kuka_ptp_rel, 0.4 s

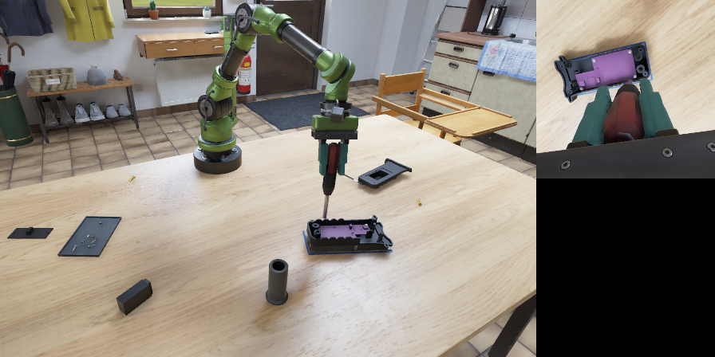R joints 18 26 -16 84 -22 69 -158, 416 -285 203, 9 -25 -96, -95 -31 -1, 32. Camera 453 -982 584, -22 83 -52, 96 28 3

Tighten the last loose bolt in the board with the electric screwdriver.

PTP_REL {A1 0.39, A2 -0.89, A3 -0.16, A4 1.70, A5 0.26, A6 -1.11, A7 0.05}
GRIP(0.0)
